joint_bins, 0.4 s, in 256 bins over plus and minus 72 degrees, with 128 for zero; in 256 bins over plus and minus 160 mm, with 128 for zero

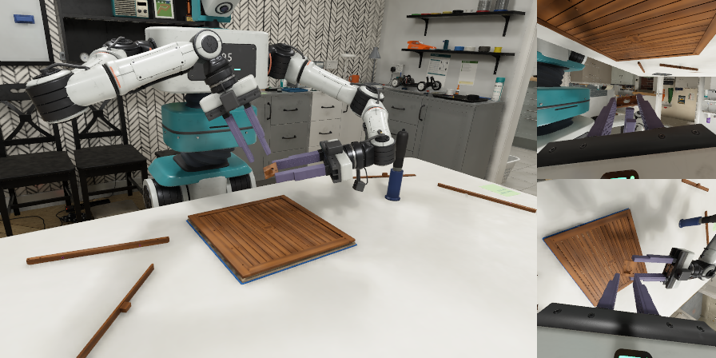R joints 77 36 -67 127 -101 84 -63, 387 -21 213, 22 40 -89, 44 77 46, 31. L joints 64 41 -82 79 -27 75 -88, 398 31 163, -44 -87 -21, 89 -40 -20, 47. Torso joints 335. Base. Camera 1107 -431 457, -80 49 -35, 51 86 3

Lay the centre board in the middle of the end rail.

124 126 124 125 121 124 127 63 128 128 128 128 128 128 128 74 128 128 128 128
